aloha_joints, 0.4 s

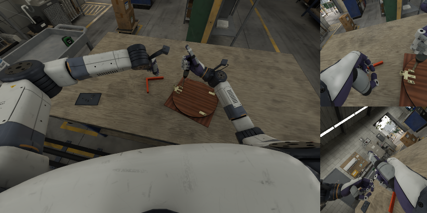R joints 15 33 -11 93 128 -43 2, 571 -162 240, -4 99 10, 99 2 17, 0, tips 68 94 80, 22 37 67, 6 32 60, -11 29 57, -27 37 69. L joints 81 22 -89 101 46 -66 94, 575 -55 177, 0 -34 -94, -100 -1 0, 0, tips 18 -37 106, 19 -57 108, 6 -43 74, -10 -40 66, -21 -39 59. Torso joints 672. Base. Camera 116 -9 606, 49 -6 -87, -13 -99 0
[1.420, 0.388, -1.559, 1.764, 0.797, -1.160, 1.637, 0.00, 0.018, -0.037, 0.106, 0.019, -0.057, 0.108, 0.006, -0.043, 0.074, -0.010, -0.040, 0.066, -0.021, -0.039, 0.059, 0.267, 0.574, -0.194, 1.627, 2.232, -0.749, 0.030, 0.00, 0.068, 0.094, 0.080, 0.022, 0.037, 0.067, 0.006, 0.032, 0.060, -0.011, 0.029, 0.057, -0.027, 0.037, 0.069, 0.672, 0.000, 0.000, 0.000]

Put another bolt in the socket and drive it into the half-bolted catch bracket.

[1.420, 0.389, -1.559, 1.765, 0.797, -1.160, 1.638, 0.00, 0.018, -0.037, 0.106, 0.018, -0.057, 0.108, 0.006, -0.044, 0.074, -0.010, -0.040, 0.066, -0.022, -0.039, 0.060, 0.259, 0.572, -0.194, 1.631, 2.228, -0.748, 0.024, 0.00, 0.064, 0.096, 0.080, 0.022, 0.038, 0.064, 0.005, 0.036, 0.056, -0.012, 0.031, 0.053, -0.027, 0.038, 0.066, 0.672, 0.000, 0.000, 0.000]
